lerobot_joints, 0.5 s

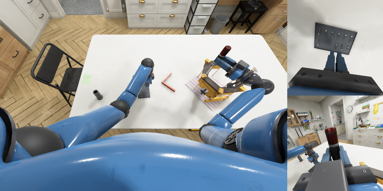R joints 50 16 102 90 -90 -61, 529 -400 364, 76 65 0, 65 -76 -1, 29. L joints -26 30 66 1 -96 -57, 557 -28 63, -1 -2 -100, 99 12 -1, 10. Torso joints 681. Base. Head 0 64. Camera 93 -1 826, 44 0 -90, 0 -100 0
{"right_j1.pos": 49.6, "right_j2.pos": 15.9, "right_j3.pos": 102.3, "right_j4.pos": 90.4, "right_j5.pos": -90.2, "right_j6.pos": -61.4, "right_grip.pos": 31, "left_j1.pos": -26.5, "left_j2.pos": 30.4, "left_j3.pos": 65.6, "left_j4.pos": 1.4, "left_j5.pos": -95.7, "left_j6.pos": -56.5, "left_grip.pos": 10, "t1.pos": 681.2, "forward.pos": 0.0, "left.pos": 0.0, "turn_left.pos": 0.0, "pan.pos": 0.1, "tilt.pos": 64.1}

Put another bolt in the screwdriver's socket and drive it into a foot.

{"right_j1.pos": 49.6, "right_j2.pos": 15.9, "right_j3.pos": 102.4, "right_j4.pos": 90.5, "right_j5.pos": -90.1, "right_j6.pos": -61.4, "right_grip.pos": 0, "left_j1.pos": -26.8, "left_j2.pos": 30.2, "left_j3.pos": 64.6, "left_j4.pos": 0.0, "left_j5.pos": -94.8, "left_j6.pos": -58.1, "left_grip.pos": 10, "t1.pos": 681.3, "forward.pos": 0.0, "left.pos": 0.1, "turn_left.pos": 0.0, "pan.pos": 0.2, "tilt.pos": 64.1}
